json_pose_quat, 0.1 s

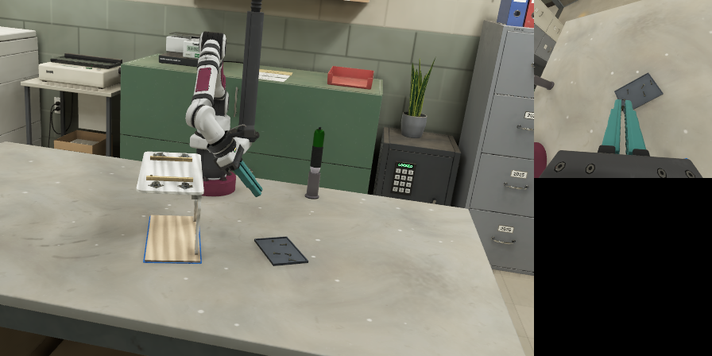R 394 229 161, -28 57 -77, 95 3 -32, 6. Camera 1778 473 669, -94 -15 -32, -19 98 9
{"arm": {"position": [0.394, 0.229, 0.161], "rotation": [0.324, -0.690, -0.639, -0.097], "gripper": 0.006}}

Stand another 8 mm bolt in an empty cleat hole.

{"arm": {"position": [0.414, 0.210, 0.185], "rotation": [0.360, -0.672, -0.625, -0.167], "gripper": 0.000}}
